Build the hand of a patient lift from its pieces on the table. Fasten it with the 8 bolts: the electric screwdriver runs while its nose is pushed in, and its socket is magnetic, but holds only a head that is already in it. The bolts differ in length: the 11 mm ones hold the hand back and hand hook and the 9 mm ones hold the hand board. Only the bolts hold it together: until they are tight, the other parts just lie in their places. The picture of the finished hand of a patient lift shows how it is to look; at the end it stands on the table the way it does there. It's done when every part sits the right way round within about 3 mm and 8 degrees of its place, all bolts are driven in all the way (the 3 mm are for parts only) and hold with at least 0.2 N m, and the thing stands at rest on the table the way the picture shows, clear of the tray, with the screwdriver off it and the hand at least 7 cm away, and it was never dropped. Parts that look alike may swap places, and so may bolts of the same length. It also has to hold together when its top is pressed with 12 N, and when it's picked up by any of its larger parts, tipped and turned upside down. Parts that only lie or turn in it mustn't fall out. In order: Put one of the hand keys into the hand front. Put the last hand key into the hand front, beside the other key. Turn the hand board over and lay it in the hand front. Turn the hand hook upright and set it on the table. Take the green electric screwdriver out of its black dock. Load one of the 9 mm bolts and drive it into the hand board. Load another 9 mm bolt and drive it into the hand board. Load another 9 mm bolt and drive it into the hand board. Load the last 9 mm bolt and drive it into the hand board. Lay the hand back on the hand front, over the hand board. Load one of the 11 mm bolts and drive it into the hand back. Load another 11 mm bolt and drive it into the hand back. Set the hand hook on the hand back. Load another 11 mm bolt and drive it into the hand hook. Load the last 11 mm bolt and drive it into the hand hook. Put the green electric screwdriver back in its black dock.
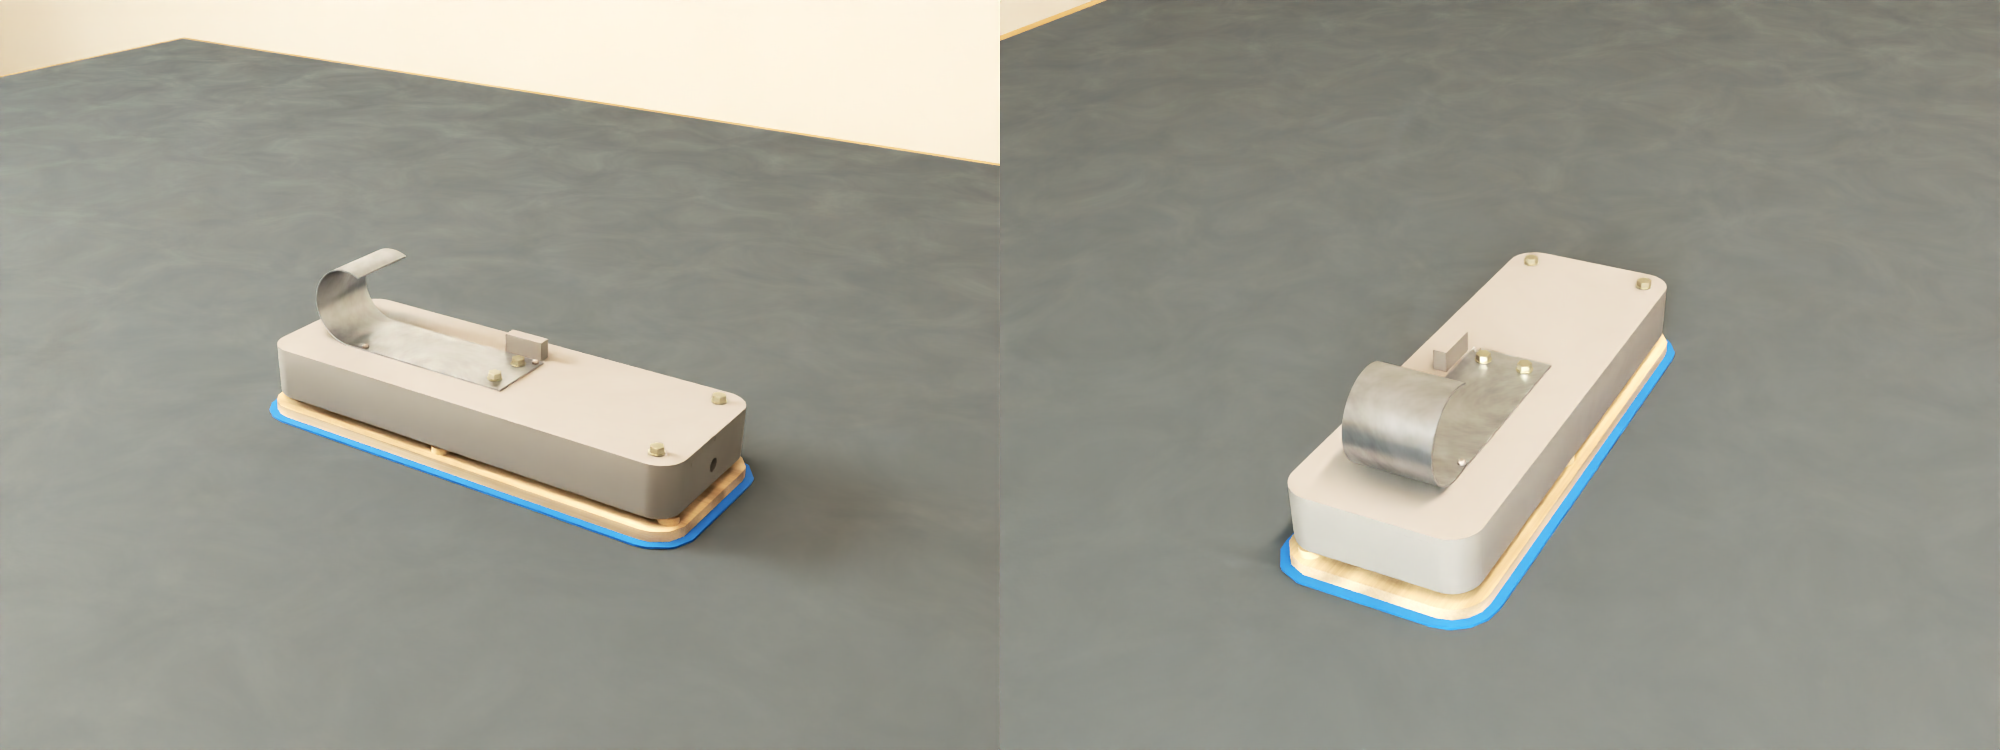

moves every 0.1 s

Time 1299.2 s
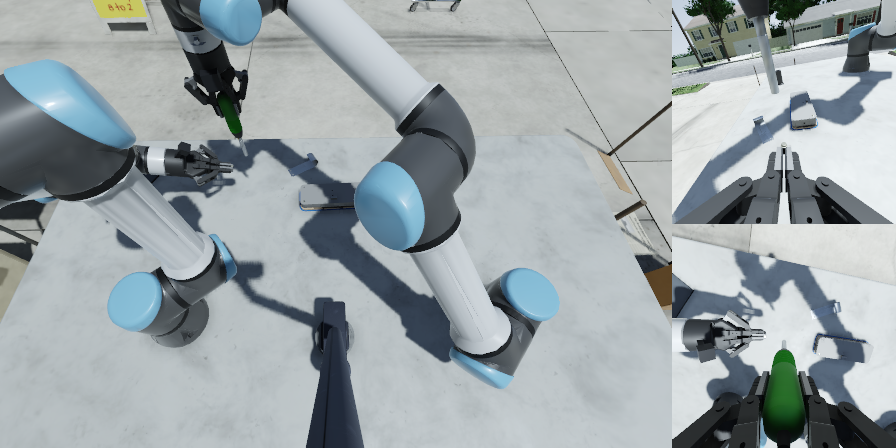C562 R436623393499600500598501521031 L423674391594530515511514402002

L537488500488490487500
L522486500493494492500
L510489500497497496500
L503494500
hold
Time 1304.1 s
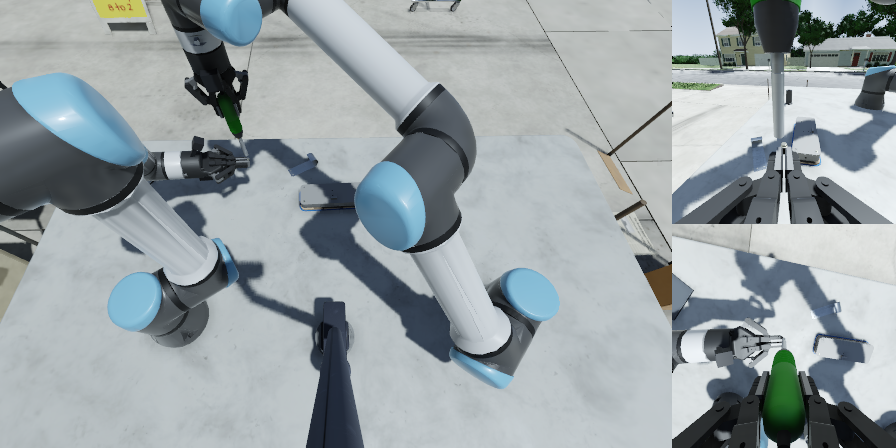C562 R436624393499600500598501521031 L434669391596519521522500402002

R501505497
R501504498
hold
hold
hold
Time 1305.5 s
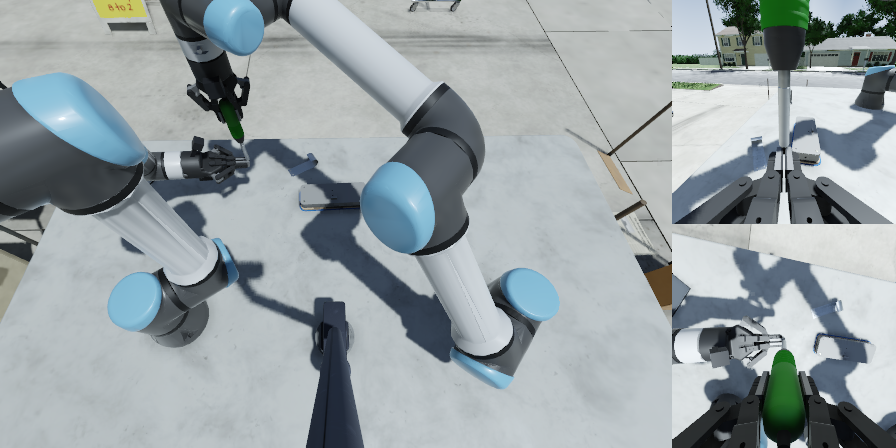C562 R437626392499600501598500521031 L434669391596519521522500402002

hold
R500500500
hold
R500500501
R499500502
hold
R498501500
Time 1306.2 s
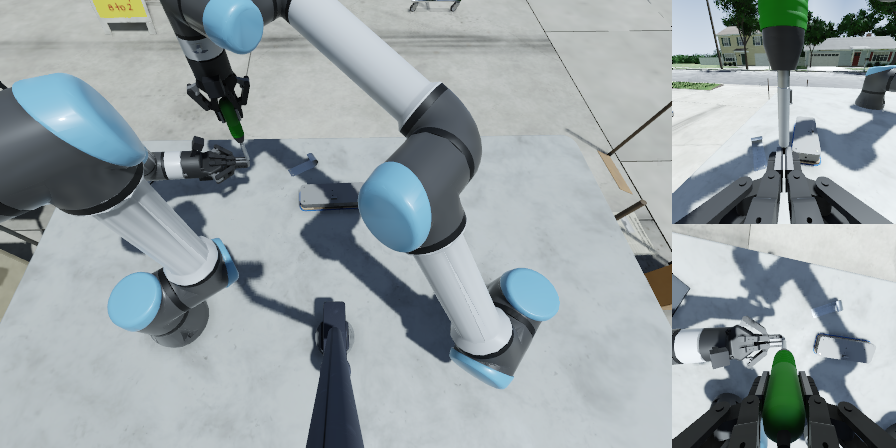C562 R436626392500600500598500521031 L434669391596519522522500402002

hold
R498501499
R499500499
hold
R500500500
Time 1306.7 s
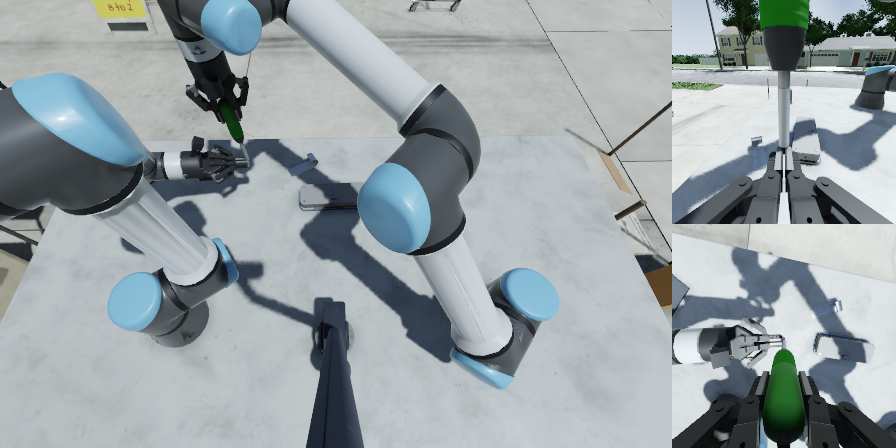C562 R436626392500600501598500521031 L433669391596519521522500402002

hold
hold
hold
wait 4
R500500500500495501500
R500500500500484501500
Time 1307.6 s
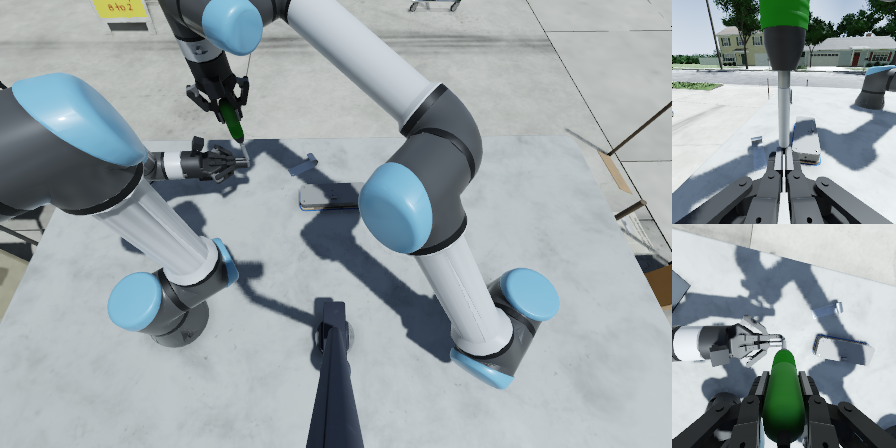C562 R436626392500600501596500527031 L433669391596519521522500402002

R500500500500475501500
R500499500499473500500
R499499500500473500500
R500500500500474500500
hold
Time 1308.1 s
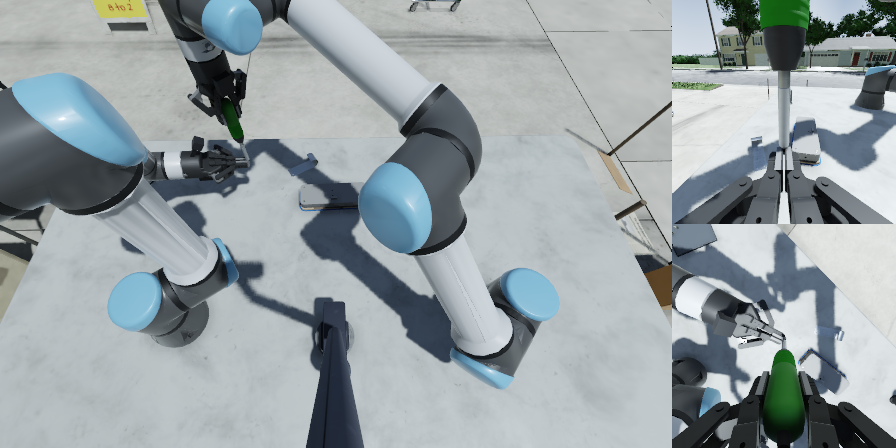C562 R436626392500600500574500567031 L434669391596519521522500402002

R500500500499509501500
R500500500500526501500
R500500499500531500500
R500500499500532500500
R500500500499532501500
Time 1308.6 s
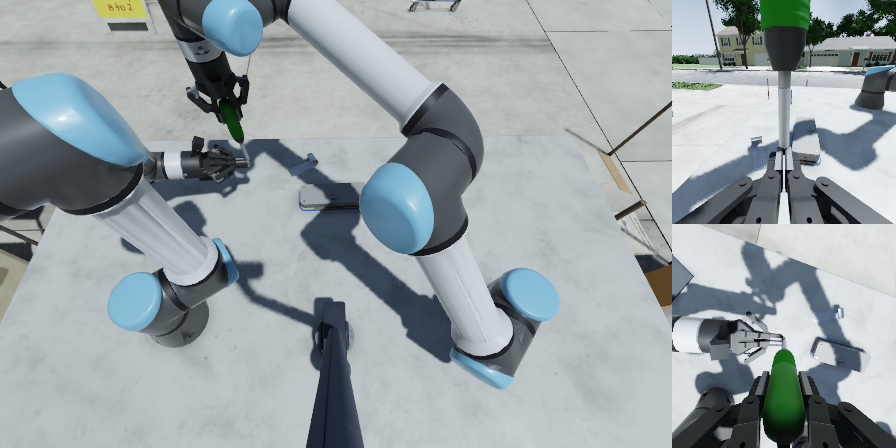C562 R436627392500600501594500533031 L434669391596519521522500402002

R500500500499533501500
R501500500499532500500
R501499500500532500500
R501499500500532500500
R500499500
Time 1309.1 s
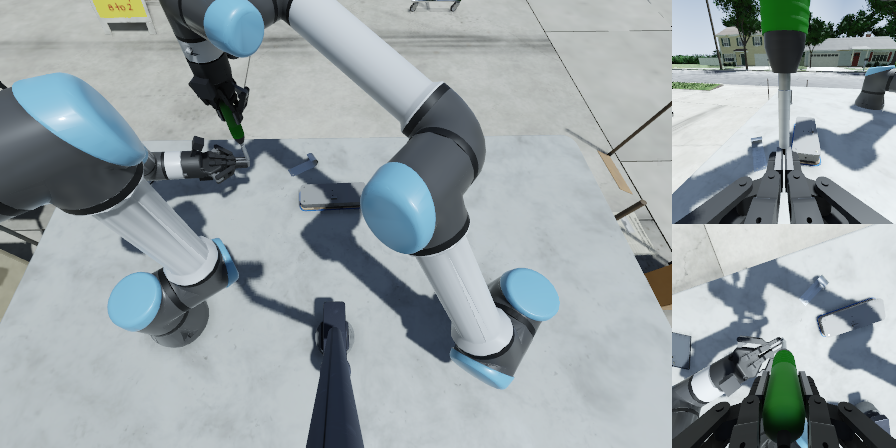C562 R436627392499600501595501469031 L434669391596519521522500402002

R499499500500491500500
R499499500500469500500
R500499500500460500500
R500498500500466500500
R500498500500483500500
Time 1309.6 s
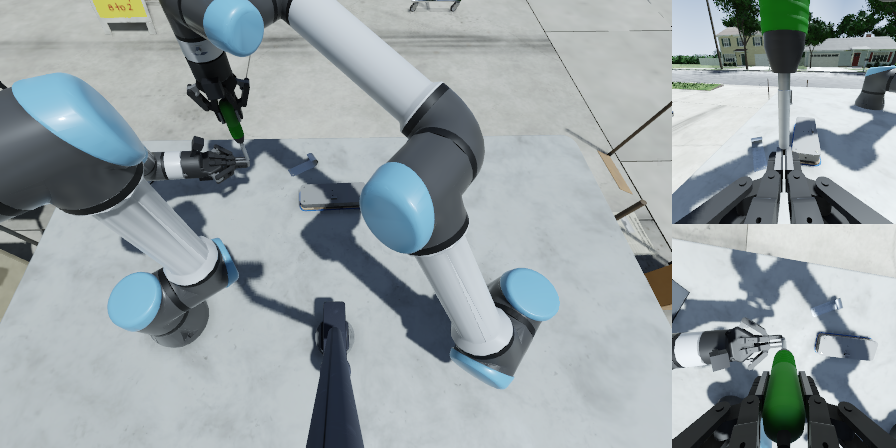C562 R436627392500600501598500520031 L434669391596519522522500402002

hold
hold
hold
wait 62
L500500500500500500514
hold
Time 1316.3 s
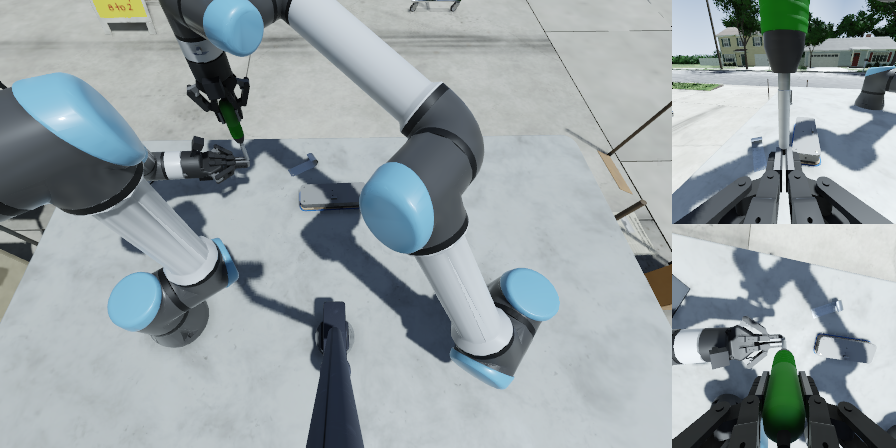C562 R436627392499600501598500521031 L434669391596519521522500402017

L500500500500500500492
hold
hold
hold
R501498500 L497499499
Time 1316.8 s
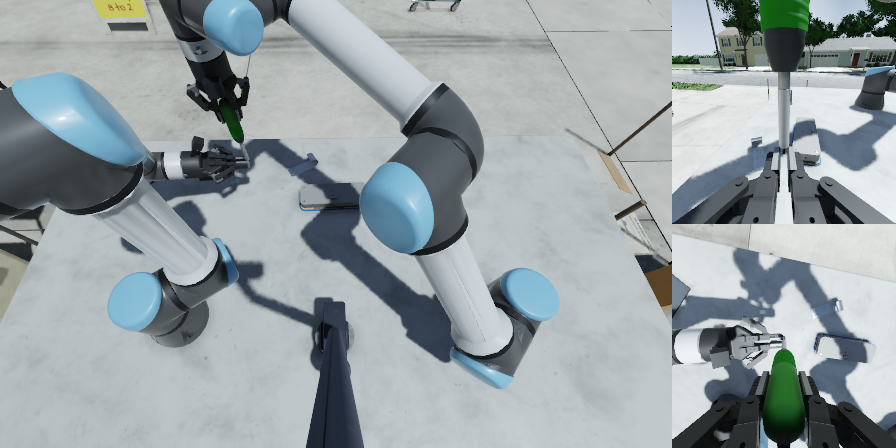C562 R436627392499600500598500521031 L434669391596519521522500402007

R501495500 L489497498
R501492500 L483494493501502502500
R500491500 L484491484504507505500
R501492500500499500500 L492488474507514508500
R506496501500496500500 L506487464511522513500
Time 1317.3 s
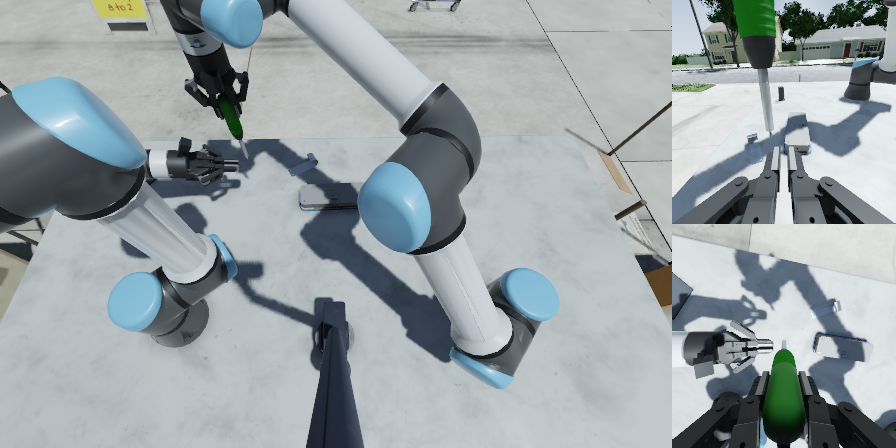C562 R437623392499600500598500521031 L427665385596525513512507401007

R514503501500492500500 L517486457515527516500
R524514500500487500500 L523487457517528518500
R532523499500483500500 L525489459517528518500
R537527501501481500500 L528492463518528518500
R539527502501480500500 L531496469519528517500
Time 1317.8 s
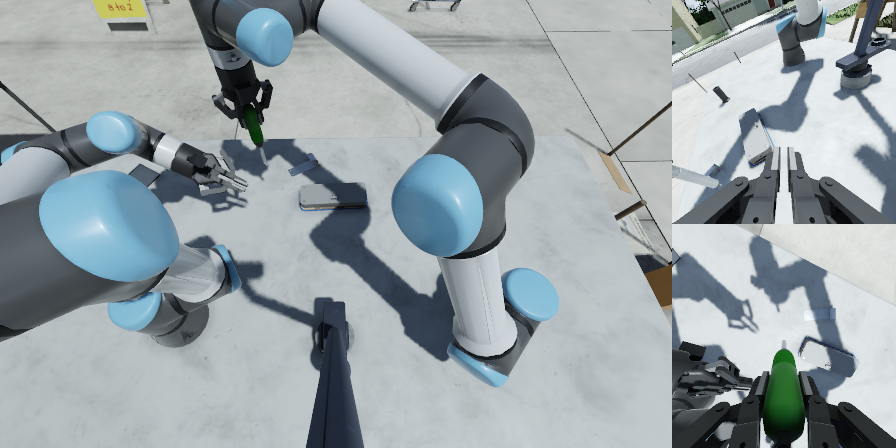C562 R450632392499600500589500546031 L440659363581555481458532415007

R539526500500480500500 L535500476519527516500
R539526500500480499500 L540505482520526516500
R538526500500480499500 L543509487522525516500
R533526499500482500500 L546511491523524515500
R523524498500487500500 L550512496524522513500
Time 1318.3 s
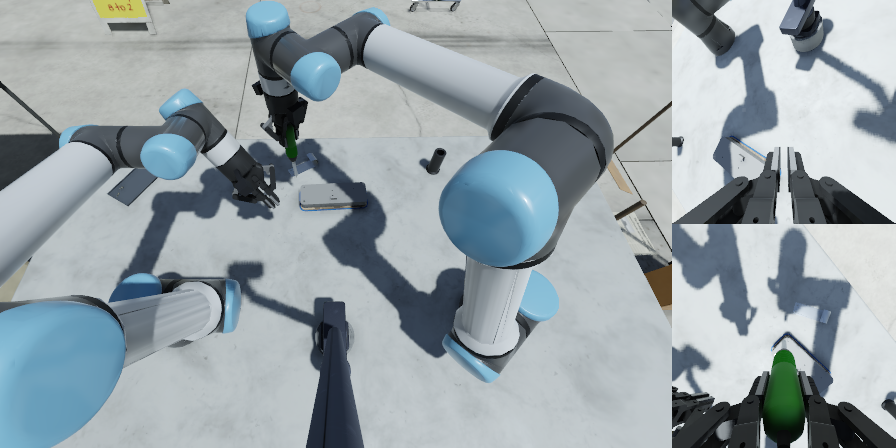C562 R469646393499600500569500573031 L459662354551582474418537456007

R513523498500492499500 L552514502526521512500
R505519500 L550515510528521511500
R502514500500499500500 L546517518529520509500
R500506500 L540520526529519507500
R500501500 L535524533530518506500
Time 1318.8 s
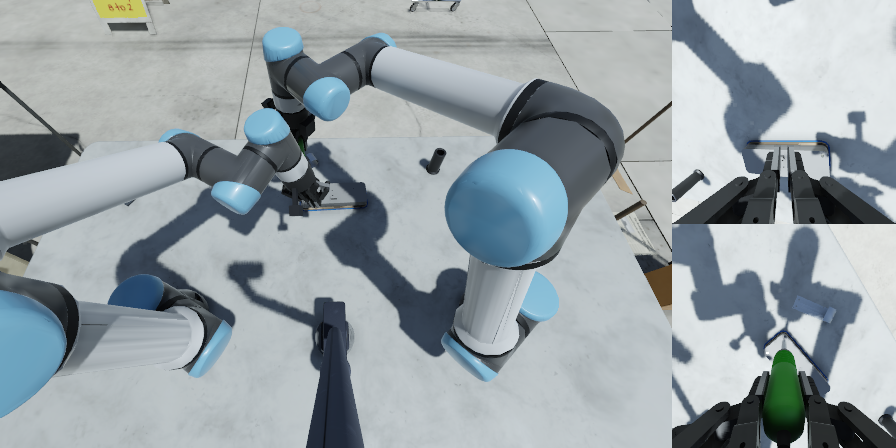C562 R474657392499600500561500580031 L487671360524597508404523514007

L529525538530516504500
L525526541529514502500
L523527543527513500500
L519527538524510499500
L512527527517507499500
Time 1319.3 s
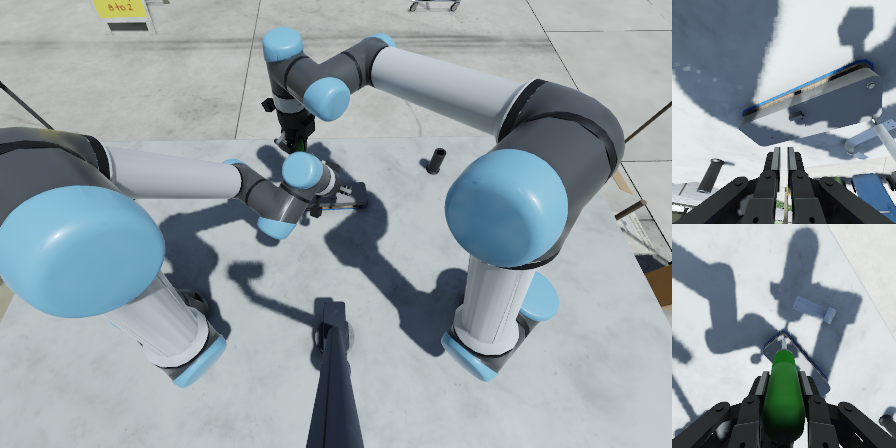C562 R474657392499600500561500580031 L501685381527584547411503545007

L506525516511504498500
L502522508
R500499500 L501518502503500499500
L500510501
hold
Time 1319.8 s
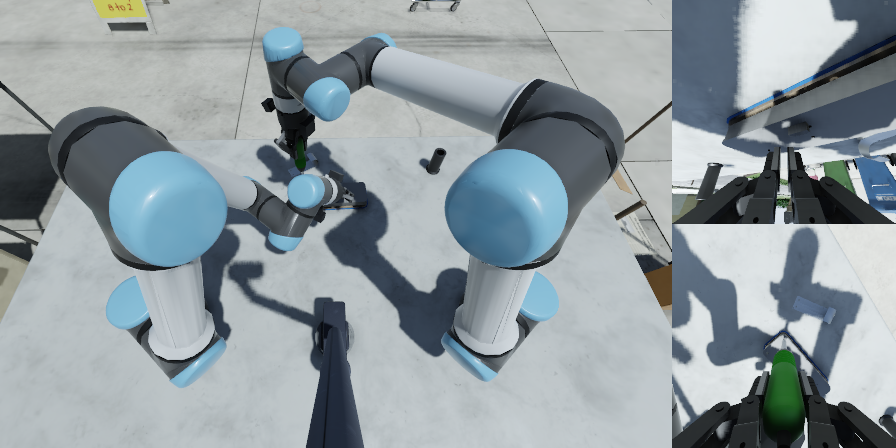C562 R474657392499600500561500579031 L504694385530579554413500548007

hold
hold
hold
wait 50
R500501500
R500503500
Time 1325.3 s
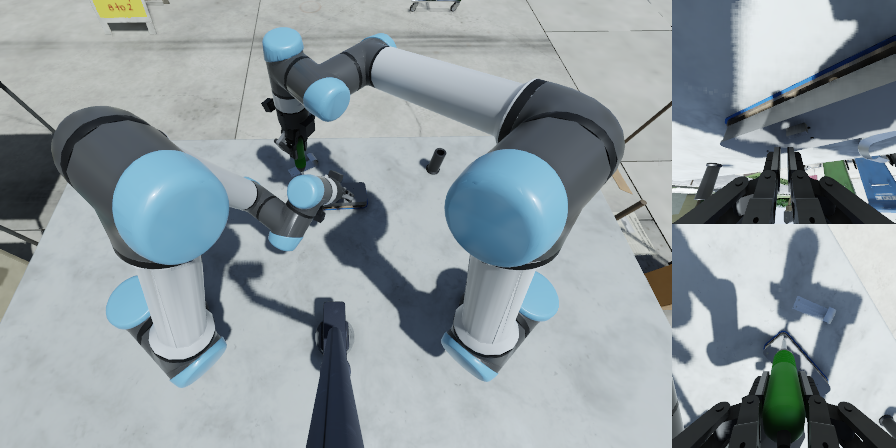C562 R474657392499600500561500579031 L503694385530578554412500548007

R500503500
R500502500
R499502500
R499502500
R499501500
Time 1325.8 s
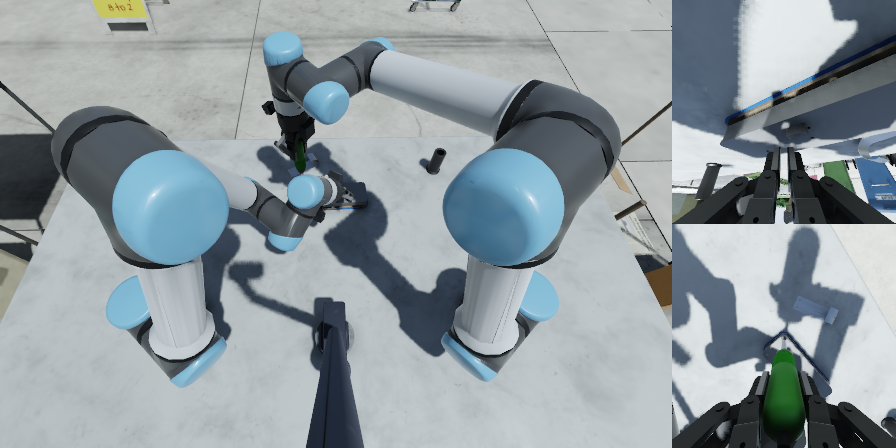C562 R473659392499600500561500580031 L503694385530578554412500548007

R499501500
R499501500
R499501500
R499501500
R500501500
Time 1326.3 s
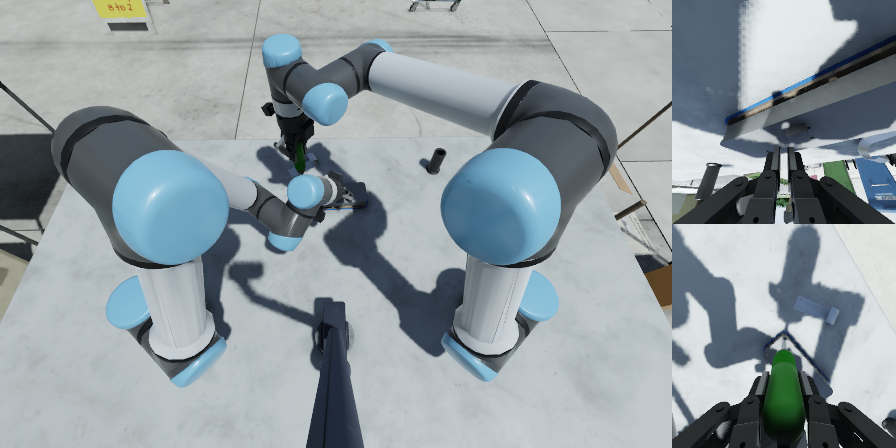C562 R473660392500600500561500580031 L503694385530578554412500548007

R500499500
hold
hold
hold
hold
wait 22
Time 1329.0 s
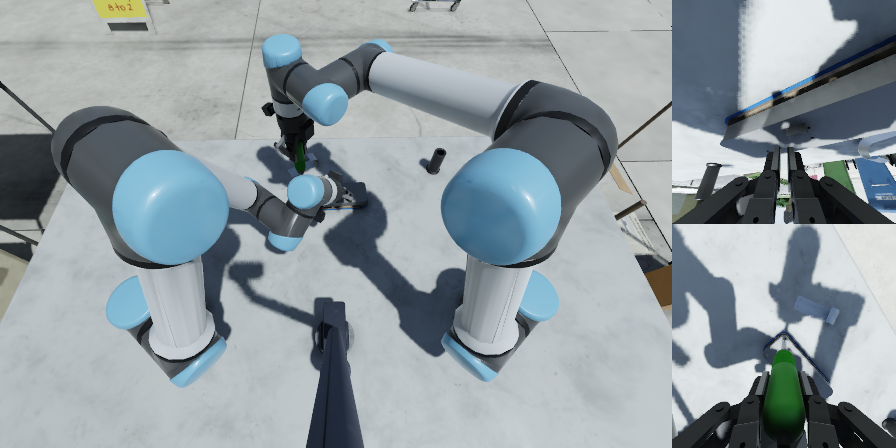C562 R473660392500600500561500579031 L503694385530578554412500548007

hold
hold
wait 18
R500500499
R500501499
R500501499
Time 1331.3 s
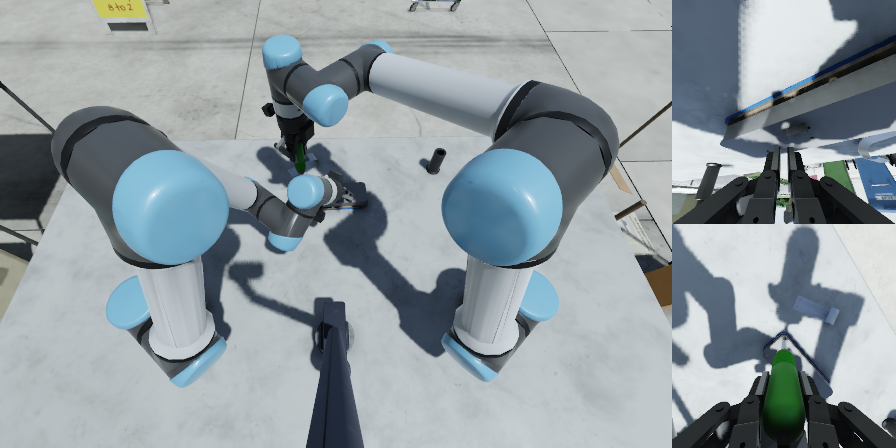C562 R473660392500600501561500579031 L503694385530578554412500548007

R500501500
hold
R500501501
R500500501
R499500501
hold
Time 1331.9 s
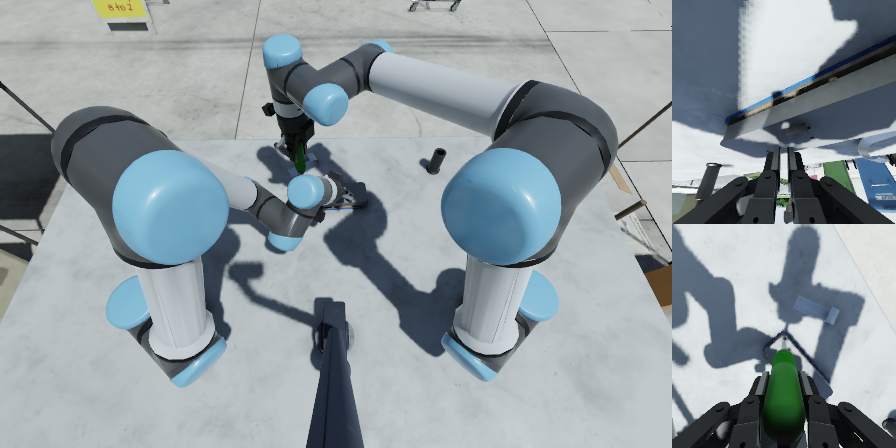C562 R473660392500600500561500579031 L503694385530578554412500548007

R499500500
R499500499
hold
R500501499
hold
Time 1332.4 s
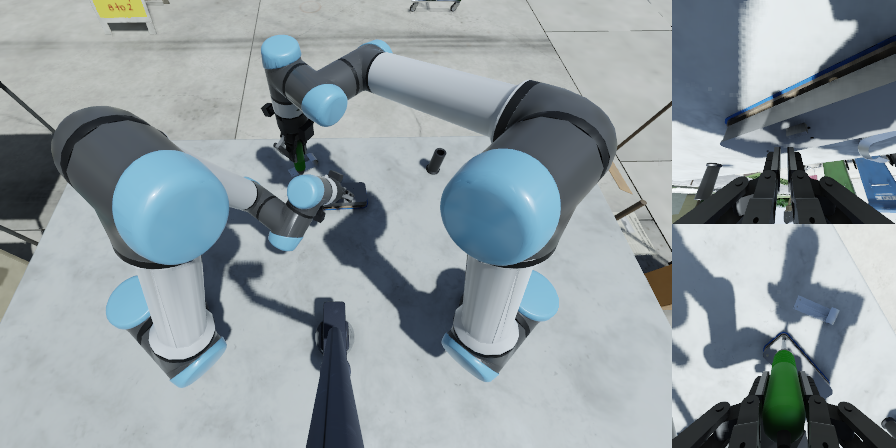C562 R473660392500600500561500580031 L503694385530578554412500548007

R500500500
hold
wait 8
R500500501
R500501501
hold
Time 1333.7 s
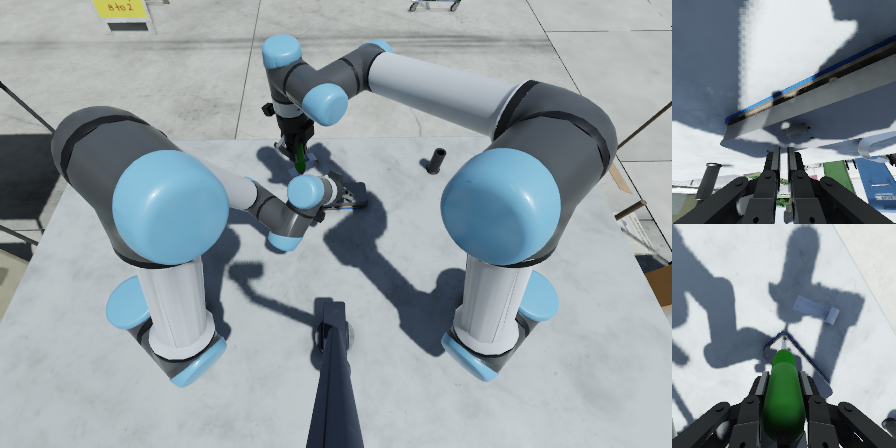C562 R473660392500600500561500579031 L503694385530578554412500548007

R500502500
hold
R500502500
R500502500
R500503500
R499503500
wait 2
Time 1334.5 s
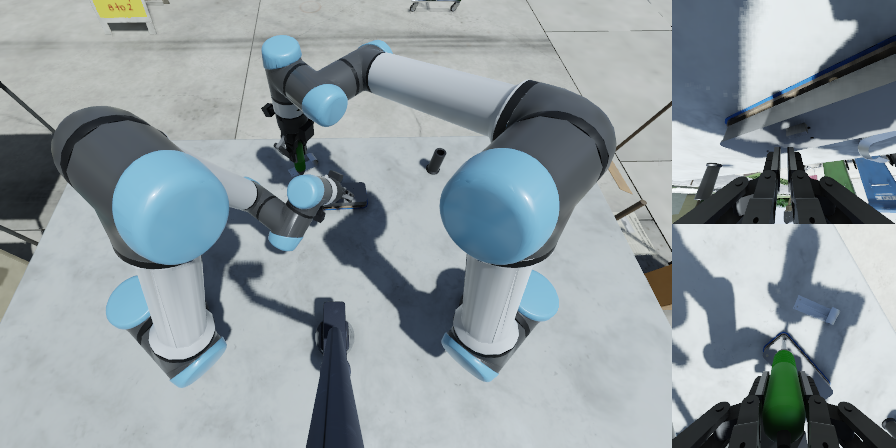C562 R473660392500600500561500580031 L503694385530578554412500548007

hold
hold
R499503500
hold
hold
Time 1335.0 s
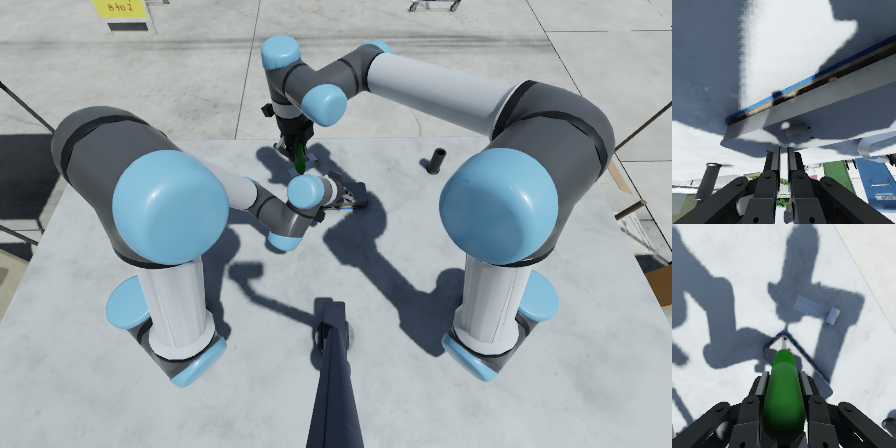C562 R473661392501600500561500579031 L503694385530578554412500548007

hold
R500503500
hold
R500503500
hold
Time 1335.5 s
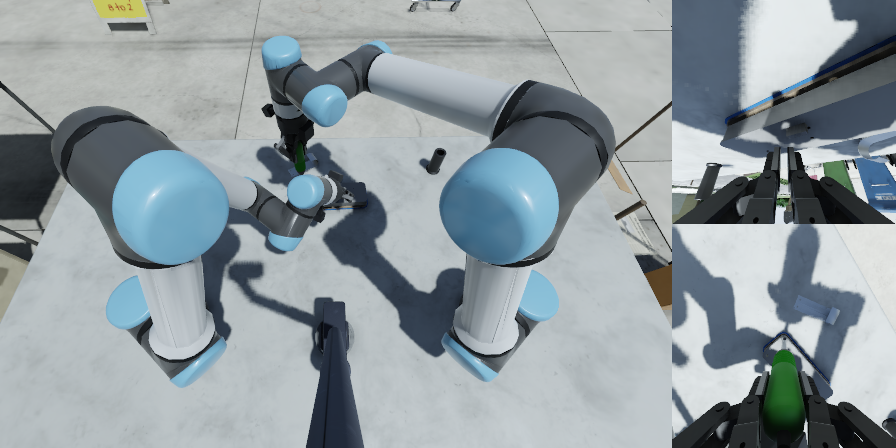C562 R473661392500600500561500580031 L503694385530578554412500548007

R500504500
hold
R500503500
hold
hold
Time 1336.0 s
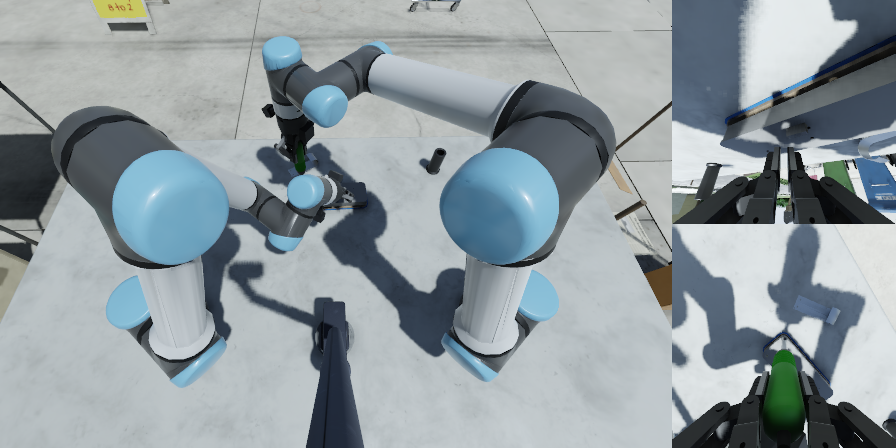C562 R473661392500600500561500580031 L503694385530578554412500548007

R500503500
R500504500
hold
hold
hold
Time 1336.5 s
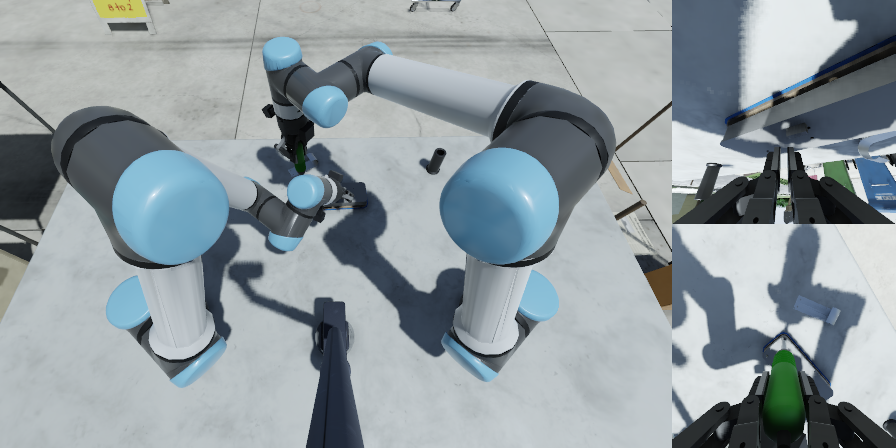C562 R473661392500600500561500580031 L503694385530578554412500548007

hold
hold
hold
R500503499
hold
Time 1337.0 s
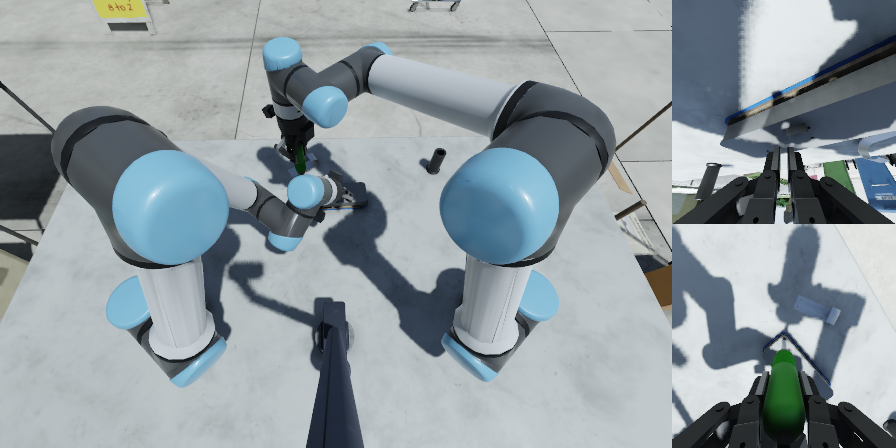C562 R473661392500600500561500580031 L503694385530578554412500548007

R501503500
hold
R500504500
hold
hold
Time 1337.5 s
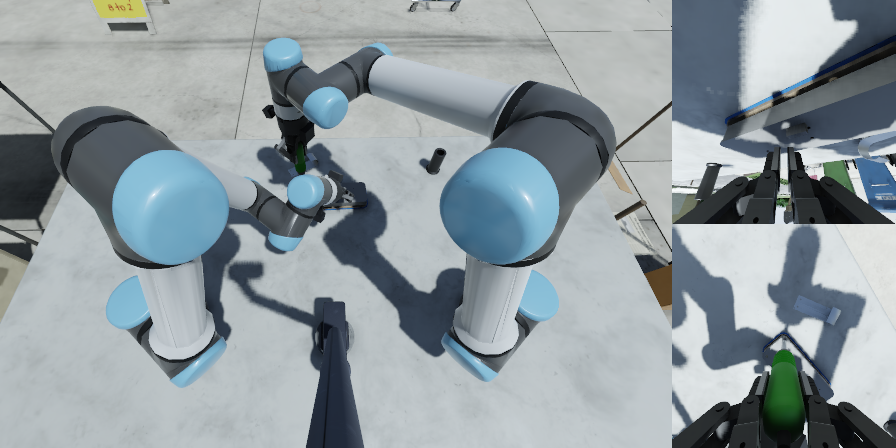C562 R473662392500600500561500580031 L503694385530578554412500548007

hold
hold
R500504499
hold
R500504500
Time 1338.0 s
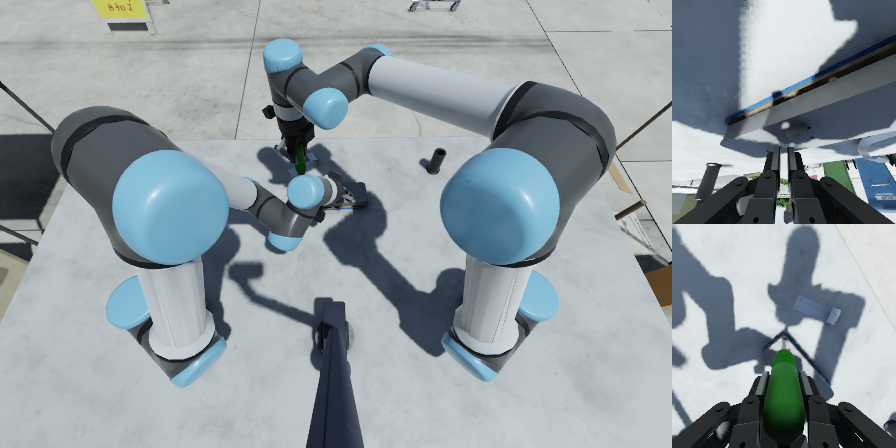C562 R473662392500600500560500580031 L503694385530578554412500548007

hold
R500504500
hold
R500505500
hold
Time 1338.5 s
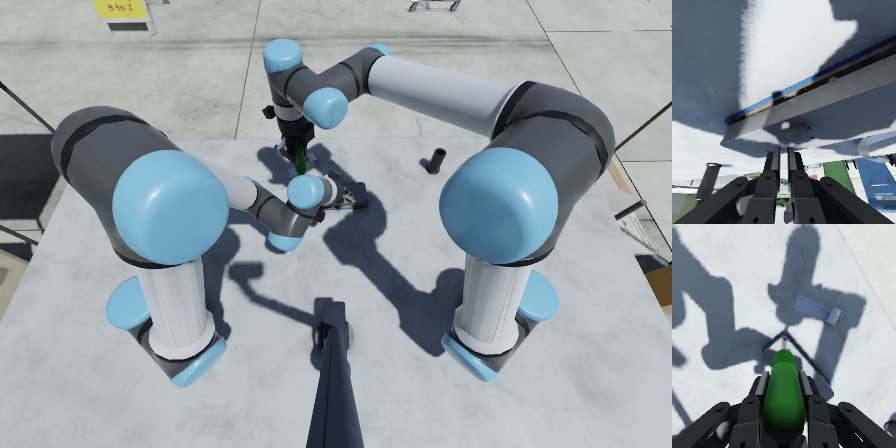C562 R473662392500600500561500580031 L503694385530578554412500548007

R500505499
hold
hold
hold
R500506500
